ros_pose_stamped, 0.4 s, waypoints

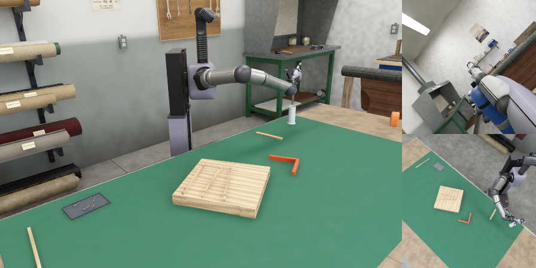R 563 -33 311, -35 91 24, 94 32 14, 0, tips 57 79 66, 18 41 77, 4 33 72, -9 30 68. Base. Camera 262 -1897 654, -12 92 -37, 99 11 -4
pose: {position: {x: 0.5635, y: -0.0334, z: 0.3113}, orientation: {x: -0.312, y: -0.533, z: -0.493, w: 0.613}}
gripper: {position: 0.0000}
thumb: {thumb_x: 0.0569, thumb_y: 0.0793, thumb_z: 0.0660}
index: {index_x: 0.0180, index_y: 0.0405, index_z: 0.0769}
middle: {middle_x: 0.0039, middle_y: 0.0329, middle_z: 0.0718}
ring: {ring_x: -0.0093, ring_y: 0.0300, ring_z: 0.0681}
base: {forward: 0.0000, left: 0.0000, turn_left: 0.000}

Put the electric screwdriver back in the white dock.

pose: {position: {x: 0.5600, y: -0.0310, z: 0.2528}, orientation: {x: -0.305, y: -0.536, z: -0.498, w: 0.610}}
thumb: {thumb_x: 0.0544, thumb_y: 0.0803, thumb_z: 0.0668}
index: {index_x: 0.0180, index_y: 0.0392, index_z: 0.0728}
middle: {middle_x: 0.0040, middle_y: 0.0333, middle_z: 0.0660}
ring: {ring_x: -0.0093, ring_y: 0.0311, ring_z: 0.0636}
base: {forward: 0.0000, left: 0.0001, turn_left: 0.000}
